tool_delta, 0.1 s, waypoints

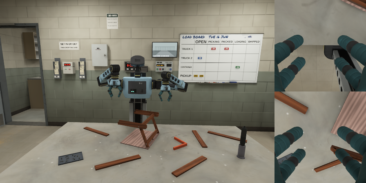R -181 272 1329, 0 100 0, 100 0 -6, 46, tips 19 -31 131, 19 31 131, -19 31 131, -19 -31 131. L 252 332 1432, 0 100 0, -100 0 5, 46, tips 19 31 131, 19 -31 131, -19 -31 131, -19 31 131. Base. Camera 625, 0 18 98, 100 0 0

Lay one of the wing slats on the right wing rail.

R500500500500500500499t500500500i500500500m500500500r500500500 L500501501500500500501t500500500i500500500m500500500r500500500
